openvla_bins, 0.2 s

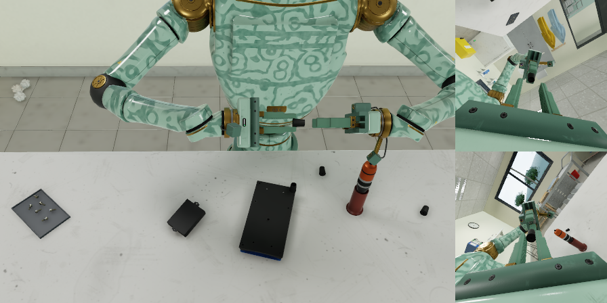R 143 -66 987, 100 0 2, 0 100 2, 19. L 209 -65 989, -100 0 -1, 1 3 -100, 34. Base. Camera 1772, 1 -69 -72

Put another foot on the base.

129 128 129 128 128 128 0 128 128 128 128 128 128 79 128 128 128
